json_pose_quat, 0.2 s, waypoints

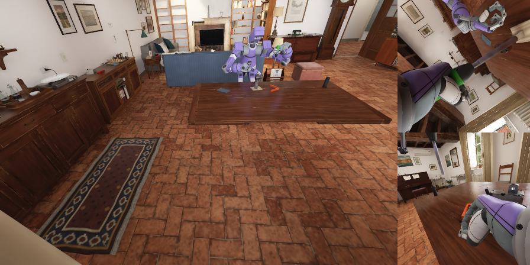R 497 49 872, -25 68 -69, 85 49 17, 0, tips 18 41 106, 19 53 107, 7 45 63, -10 43 57. L 604 174 1147, 96 -25 -9, 25 96 8, 0, tips 14 -39 123, 17 -47 124, 7 -40 76, -10 -39 73. Base. Camera 2657 -526 1571, -80 -9 -59, -7 100 -5
{"right": {"position": [0.497, 0.049, 0.872], "rotation": [0.294, -0.431, -0.812, -0.261], "gripper": 0.000, "thumb": [0.018, 0.041, 0.106], "index": [0.019, 0.053, 0.107], "middle": [0.007, 0.045, 0.063], "ring": [-0.010, 0.043, 0.057]}, "left": {"position": [0.604, 0.174, 1.147], "rotation": [0.671, 0.121, 0.729, -0.058], "gripper": 0.000, "thumb": [0.014, -0.039, 0.123], "index": [0.017, -0.047, 0.124], "middle": [0.007, -0.040, 0.076], "ring": [-0.010, -0.039, 0.073]}, "base": [0.000, 0.000, 0.000]}

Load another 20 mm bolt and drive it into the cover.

{"right": {"position": [0.481, 0.062, 0.906], "rotation": [0.372, -0.393, -0.773, -0.331], "thumb": [0.018, 0.044, 0.104], "index": [0.020, 0.050, 0.105]}, "left": {"rotation": [0.668, 0.121, 0.732, -0.058], "thumb": [0.023, -0.065, 0.111], "index": [0.022, -0.023, 0.111], "middle": [0.007, -0.041, 0.071], "ring": [-0.010, -0.041, 0.066]}}
